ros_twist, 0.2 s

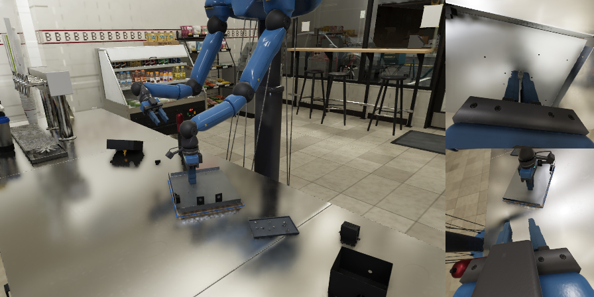R 554 -85 227, -8 78 -62, 100 3 -9, 38. L 601 211 33, 0 1 -100, -43 -90 -1, 11. Base. Camera 1244 1167 597, -61 -71 -35, -75 66 -3

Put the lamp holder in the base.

right_twist: {linear: {x: 0.000, y: 0.000, z: 0.000}, angular: {x: 0.00, y: 0.00, z: 0.00}}
right_gripper: {position: 0.038}
left_twist: {linear: {x: 0.000, y: 0.000, z: 0.000}, angular: {x: 0.00, y: 0.00, z: 0.00}}
left_gripper: {position: 0.026}
cmd_vel: {linear: {x: 0.000, y: 0.000}, angular: {z: 0.00}}
